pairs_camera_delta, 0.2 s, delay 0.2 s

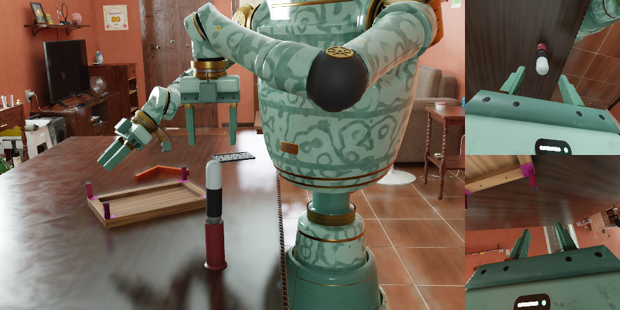R -313 20 1184, -65 73 -21, 49 20 -85, 50. L -39 -32 935, 3 97 26, 100 -1 -7, 69. Base. Camera 483, -3 -97 -26

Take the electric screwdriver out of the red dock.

R: position x=+0 y=+0 z=+0 | L: position x=+3 y=+52 z=+7 rotation rx=+3.3 ry=-0.6 rz=+1.9 grip=-15
